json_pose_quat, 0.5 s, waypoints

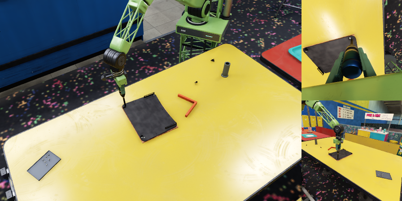R 978 -154 910, -3 3 -100, -61 -79 0, 36. Base. Camera 1854 471 1971, -61 -30 -73, -42 91 -3
{"arm": {"position": [0.978, -0.154, 0.910], "rotation": [0.009, -0.946, 0.323, 0.019], "gripper": 0.036}, "base": [0.000, 0.000, 0.000]}

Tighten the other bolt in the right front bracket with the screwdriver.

{"arm": {"position": [0.990, -0.164, 0.907], "rotation": [0.024, -0.944, 0.326, 0.051], "gripper": 0.000}}
